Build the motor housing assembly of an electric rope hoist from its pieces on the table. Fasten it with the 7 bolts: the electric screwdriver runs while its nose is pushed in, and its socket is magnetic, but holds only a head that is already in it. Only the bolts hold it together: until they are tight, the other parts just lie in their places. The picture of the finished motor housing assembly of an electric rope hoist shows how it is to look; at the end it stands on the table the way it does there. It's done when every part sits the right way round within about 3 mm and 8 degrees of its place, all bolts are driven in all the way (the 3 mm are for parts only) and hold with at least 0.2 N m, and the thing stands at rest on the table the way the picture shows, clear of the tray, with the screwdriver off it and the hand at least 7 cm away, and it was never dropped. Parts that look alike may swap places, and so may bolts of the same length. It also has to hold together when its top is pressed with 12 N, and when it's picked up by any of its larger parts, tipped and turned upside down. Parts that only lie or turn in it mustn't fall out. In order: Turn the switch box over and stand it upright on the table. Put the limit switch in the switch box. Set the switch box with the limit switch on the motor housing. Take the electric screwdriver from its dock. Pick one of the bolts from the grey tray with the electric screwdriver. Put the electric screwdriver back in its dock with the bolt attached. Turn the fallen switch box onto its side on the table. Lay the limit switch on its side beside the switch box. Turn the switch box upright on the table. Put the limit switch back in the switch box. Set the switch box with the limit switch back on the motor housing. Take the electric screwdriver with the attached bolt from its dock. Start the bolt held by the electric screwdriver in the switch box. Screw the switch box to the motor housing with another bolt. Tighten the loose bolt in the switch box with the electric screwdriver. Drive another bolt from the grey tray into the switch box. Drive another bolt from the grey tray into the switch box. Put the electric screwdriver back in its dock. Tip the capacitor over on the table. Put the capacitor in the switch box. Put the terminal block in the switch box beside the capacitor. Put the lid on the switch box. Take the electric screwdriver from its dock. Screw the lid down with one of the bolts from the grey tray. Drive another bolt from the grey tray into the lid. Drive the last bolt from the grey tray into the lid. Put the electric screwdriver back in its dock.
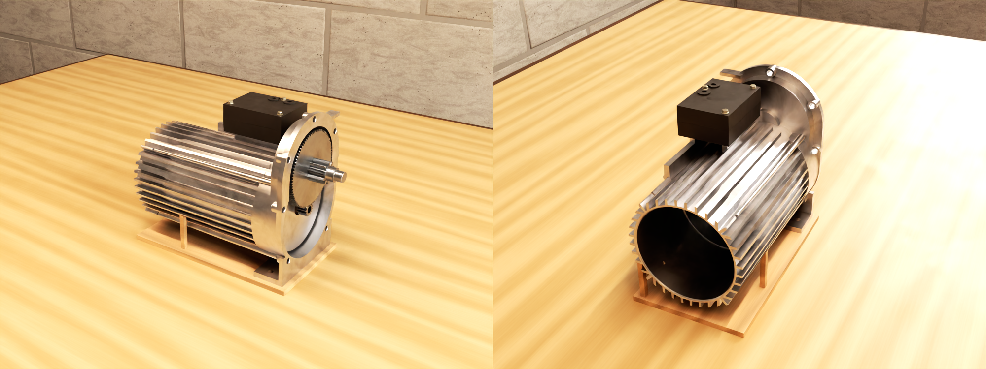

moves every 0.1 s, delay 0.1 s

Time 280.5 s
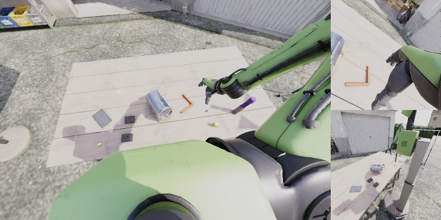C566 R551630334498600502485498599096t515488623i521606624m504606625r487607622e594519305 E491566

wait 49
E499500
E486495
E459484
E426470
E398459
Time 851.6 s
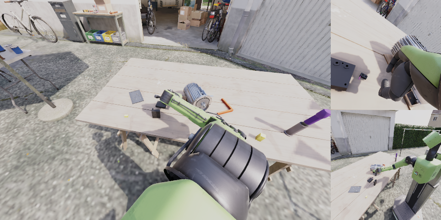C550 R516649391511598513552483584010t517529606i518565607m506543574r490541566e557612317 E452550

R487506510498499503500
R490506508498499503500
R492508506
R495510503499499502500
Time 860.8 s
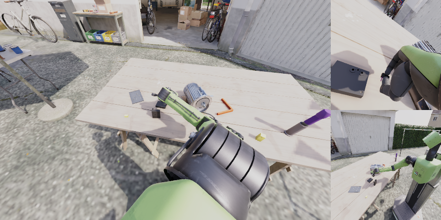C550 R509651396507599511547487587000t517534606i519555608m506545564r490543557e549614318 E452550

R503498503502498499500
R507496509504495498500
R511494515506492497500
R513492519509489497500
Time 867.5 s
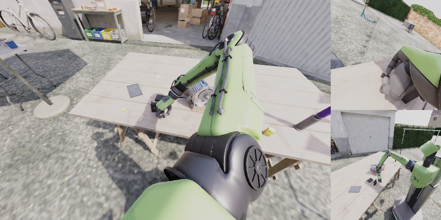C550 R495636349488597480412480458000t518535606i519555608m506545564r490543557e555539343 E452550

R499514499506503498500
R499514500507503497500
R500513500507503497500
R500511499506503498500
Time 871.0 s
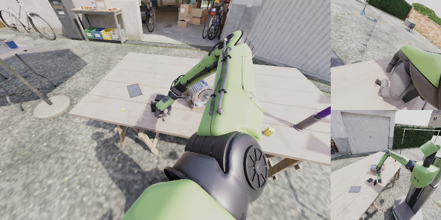C550 R495636349488597480412481457010t518529607i517565608m507543574r490540566e555538343 E452550

R501492500497499500500
R500498500499500500500
hold
R500500499
hold
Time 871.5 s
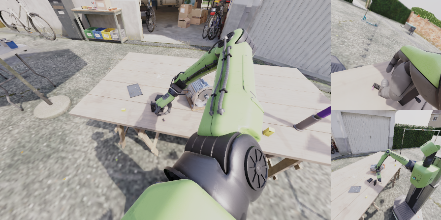C550 R495632349488596476413478456010t518529607i517565608m507543574r490540566e554537343 E452550

hold
R500500500
hold
hold
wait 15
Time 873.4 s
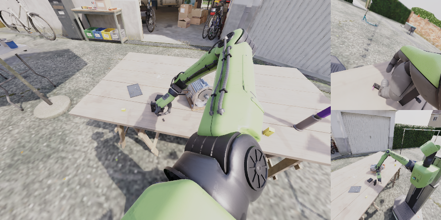C550 R496632349488596475413478456010t518529607i517565608m507543574r490540566e554537343 E452550

hold
hold
hold
hold
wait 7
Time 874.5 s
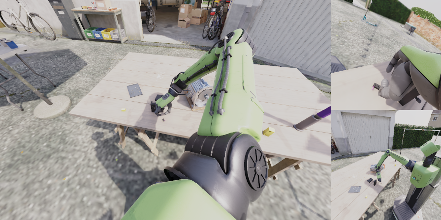C550 R496632349488596475413478456010t518529607i517565608m507543574r490540566e554537343 E452550

hold
hold
hold
hold
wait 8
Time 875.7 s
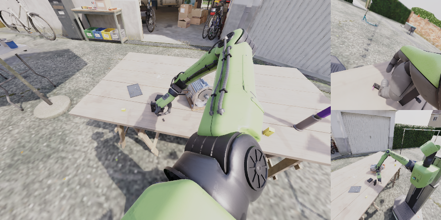C550 R496632349488596475413478456010t518529607i517565608m507543574r490540566e554537343 E452550

hold
hold
hold
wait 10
R500496500
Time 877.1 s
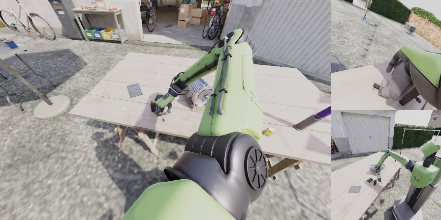C550 R496632349488596475413478456010t518529607i517565608m507543574r490540566e554537343 E452550

R500488500e500489500
R500480500e500481500
R500476499e501476500
R500474499e501474500
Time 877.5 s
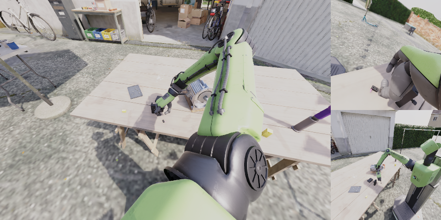C550 R495632349488596475413478456010t518529607i517565608m507543574r490540566e554537343 E452550

R501475499e501475500
R501480499e501479500
R501488499
hold
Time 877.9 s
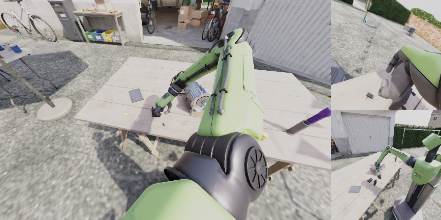C550 R495632349488596475413478456010t518529607i517565608m507543574r490540566e554537343 E452550

hold
hold
hold
hold
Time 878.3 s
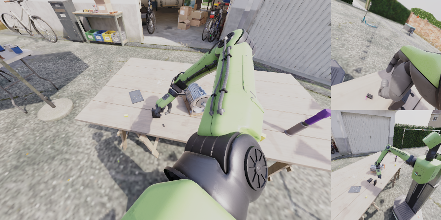C550 R496633349488596475413478456010t518529607i517565608m507543574r490540566e554537343 E452550

hold
R500497500
R500490500e500490500
R500481500e500482500
R500475499e500476500
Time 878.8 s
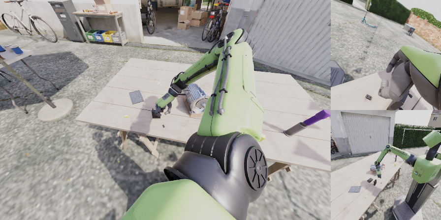C550 R496632349488596475413478456010t518529607i517565608m507543574r490540566e554538343 E452550

R500474499e500474500
R500475499e501475500
R501480500e501478500
R501487499
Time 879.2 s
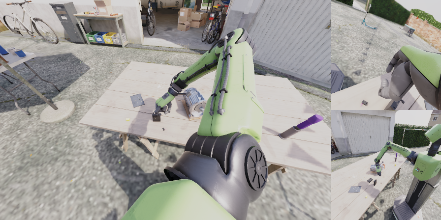C550 R495632349488596475413478456010t518529607i517565608m507543574r490540566e554538343 E452550

hold
hold
hold
hold
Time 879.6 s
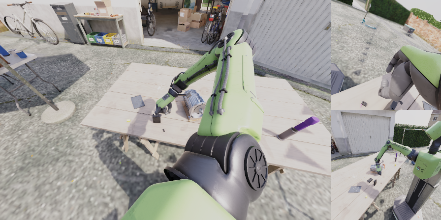C550 R496633349488596475413478456010t518529607i517565608m507543574r490540566e554538343 E452550

hold
hold
R500496500
R500489500e500490500
R500482500e500482500
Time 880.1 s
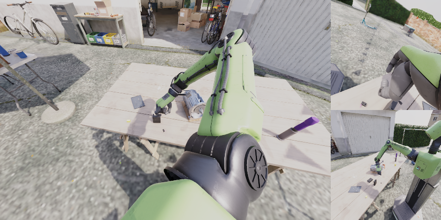C550 R496633349488596475413478456010t518529607i517565608m507543574r490540566e554538343 E452550

R500476499e500477500
R500474499e500474500
R500475500e500475500
R500479500e501478500
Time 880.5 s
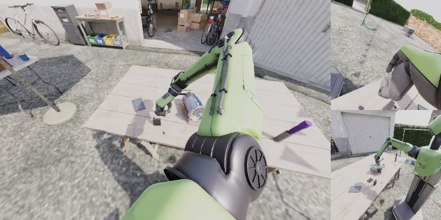C550 R495632349488596475413478456010t518529607i517565608m507543574r490540566e554538343 E452550

R501487499
hold
hold
hold
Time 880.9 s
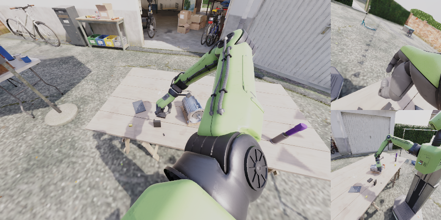C550 R496633349488596476413478456010t518529607i517565608m507543574r490540566e554538343 E452550

hold
R499499500
hold
R500500500t499496500i499504500
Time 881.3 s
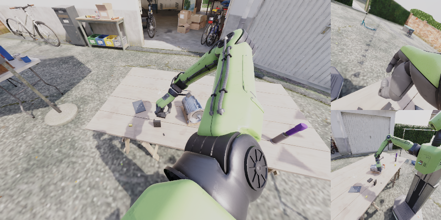C550 R496633349488596476413478456010t518529607i517565608m507543574r490540566e554537343 E452550

R500503503501503501500t499495500i499505499
R501507506503507502500
R501510510505511504500i500502500
R501512512506514504500
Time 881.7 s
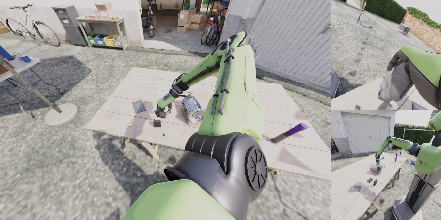C550 R496635351484597479410477462017t517525607i517569607m506543574r490540566e557539343 E452550

R502513513506515504500
R502513513506515504500
R502512513506515504500
R503513513505515503500
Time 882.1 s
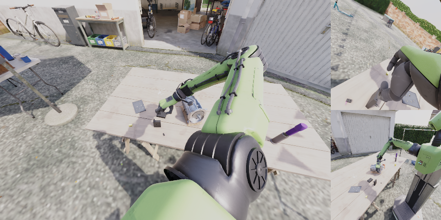C550 R496641357475597493405474481017t517524607i517570608m506543574r490540566e567547338 E452550

R504513512505515503500
R504513511505516503500
R505513510504516502500
R505513509503516502500
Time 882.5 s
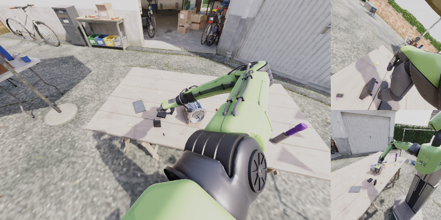C550 R497646363471595506404471502017t517524607i517570608m506543574r490540566e575556333 E452550

R505514508503516502500
R506514508503516501500
R506514507502516501500
R506515505501517501500
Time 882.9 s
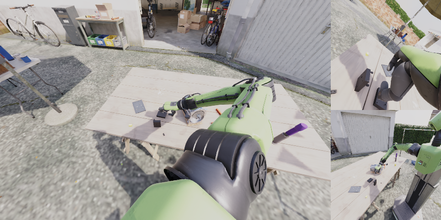C550 R500652367472594517408468524017t517524607i517570608m506543574r490540566e581567326 E452550

R506515503501517500500
R507515501500516500500
R506516500499516500500
R506516498499516500500
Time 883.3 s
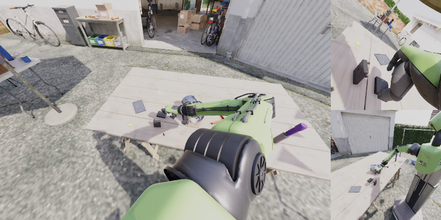C550 R503659369476594524417468546017t517524607i517570608m506543574r490540566e585578318 E452550

R506517495498516499500
R505518493497516499500
R504518491496516499500
R503518489496516499500
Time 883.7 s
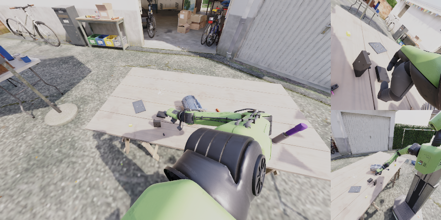C550 R505667367483595525431470566017t517524607i517570608m506543574r490540566e586591309 E452550

R503519486495515498500
R502518484494515498500
R500517482493515498500
R499516481493514499500
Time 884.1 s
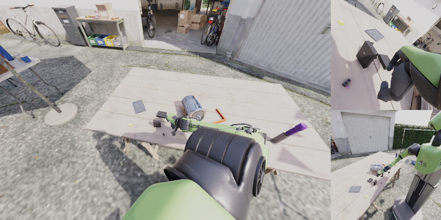C550 R506675361491598520449478583017t517524607i517570608m506543574r490540566e583603298 E452550

R498514482493511499500
R497510485495508499500
R498505491497504499500
hold
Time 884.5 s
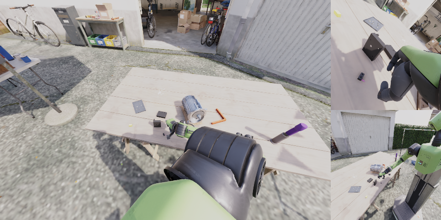C550 R506681354495599512462487591017t517524607i517570608m506543574r490540566e579613290 E452550

hold
hold
hold
hold
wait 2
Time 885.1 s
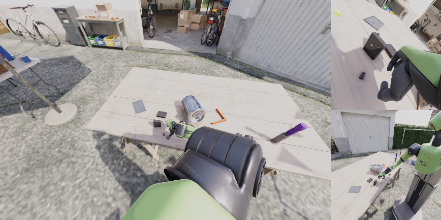C550 R506681353495599512462487592017t517524607i517570608m506543574r490540566e578613290 E452550

hold
hold
hold
hold
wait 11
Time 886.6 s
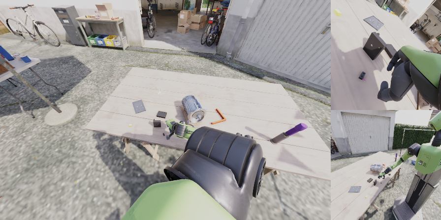C550 R506681353495599512462487592017t517524607i517570608m506543574r490540566e578613290 E452550

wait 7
R499503500
R499508500e500509500
R500511500
R500507500e502508501
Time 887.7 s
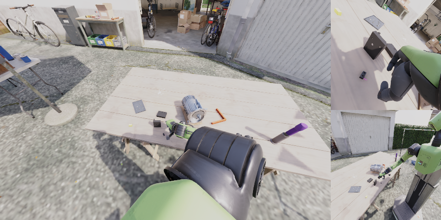C550 R505681354495599512462487592017t517524607i517570608m506543574r490540566e578614290 E452550

R500502500
hold
hold
hold
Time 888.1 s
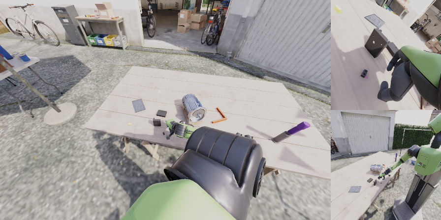C550 R505681353495599512462487592017t517524607i517570608m506543574r490540566e578613290 E452550

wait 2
R498500499
R490500496499501500500
R483500494
R483500494499500500500
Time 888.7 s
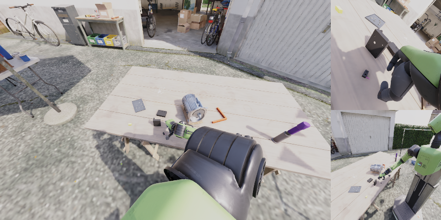C550 R504681353495599511462488592017t517524607i517570608m506543574r490540566e576615289 E452550

R486502494499500500500
R489503495499500500500
R491504496499500500500
R493505498
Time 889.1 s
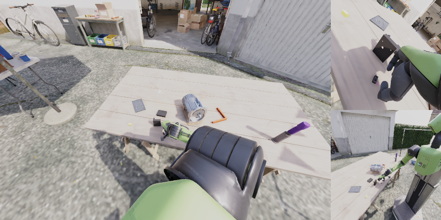C550 R497682350495599510463489592017t517524607i517570608m506543574r490540566e571621285 E452550

R496505498499500500500
hold
hold
R500500500
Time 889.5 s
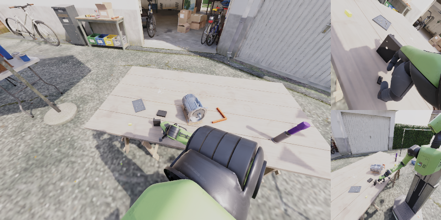C550 R496683350495600508462491592017t517524607i517570608m506543574r490540566e568623284 E452550

hold
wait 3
R499503500
R499508500
R499510500499499500500
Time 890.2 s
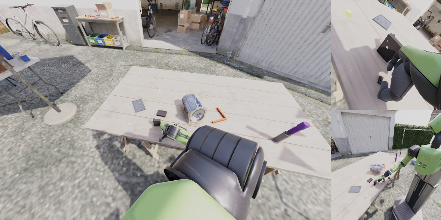C550 R495684350495600508462491592017t517524607i517570608m506543574r490540566e568623284 E452550

R500510500
R500509500
R500508501
R500505501
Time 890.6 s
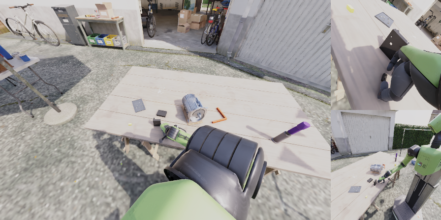C550 R495689350495600507462491592017t517524607i517570608m506543574r490540566e566625283 E452550

R500502500
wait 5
R500500499
hold
hold
hold
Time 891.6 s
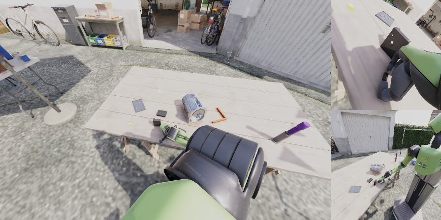C550 R495690350495600507462492592017t517524607i517570608m506543574r490540566e565625282 E452550

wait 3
R500502500
R500504500
hold
hold
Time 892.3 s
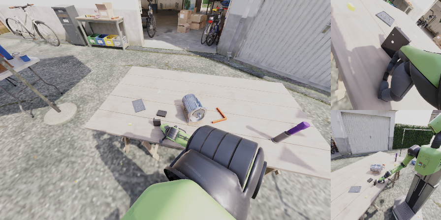C550 R495690350495600507461492592017t516525606i517570608m506543574r490540566e565625282 E452550

Rt501499501
hold
R501502501500500500500
Rt502498502
hold
R501501501
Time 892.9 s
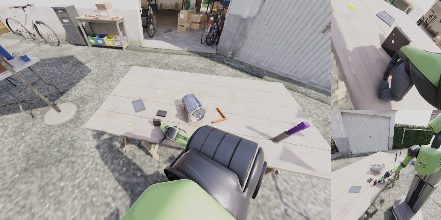C550 R495690349495600507461492592016t516525605i517570608m506543574r490540566e565625282 E452550

R501500501t503497502
hold
hold
Rt502497502
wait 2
Rt501502501i500496500
Rt500504500i500495500
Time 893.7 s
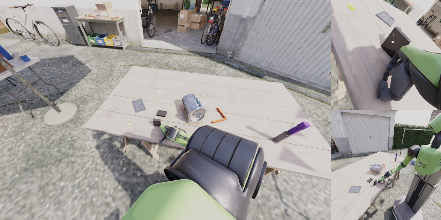C550 R495690349495600507461492592017t517524606i517570608m506543574r490540566e565625282 E452550

Ri500495500
R500501502t500504500i500495500
Ri500495500
Rt500503500
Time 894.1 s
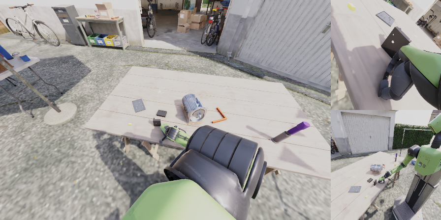C550 R495690349495600507461492592010t517528606i518563608m507543574r490540566e565625282 E452550

Rt500503500i500498500
Rt500501500
Ri501497498m500500499r500500499
Rt500503498i501495497m500500497r500500497
Rm500500497
Rt501504498i501494498m500500497r500500497
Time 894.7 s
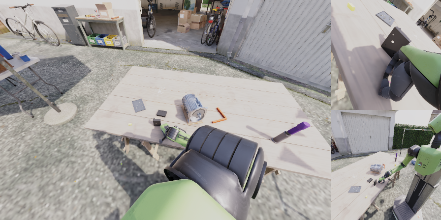C550 R495690349495600507461492592007t517530606i518561608m507543573r490540565e565625282 E452550

Rm500500497r500500497
Rt500503498i501494498m500500497
Rm500500497r500501497
Rm500500497
